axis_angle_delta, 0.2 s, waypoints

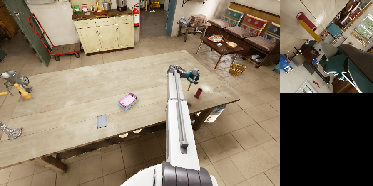R 592 -488 258, -86 -50 -10, 51 -82 -26, 0, tips 36 65 102, 19 31 75, 5 29 74, -8 25 71, -21 27 71. Base. Camera 31 148 905, 65 -19 -73, -27 -96 0

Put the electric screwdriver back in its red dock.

position: 0.4 -4.2 0.6; rotation: 0.00 0.00 1.00 10.5; thumb: -0.3 0.9 -0.6; index: 0.0 0.0 -2.0; middle: 0.0 0.1 -0.5; ring: 0.1 0.2 -1.8; little: 0.3 0.0 -2.2
base: 0.0 0.1 0.0
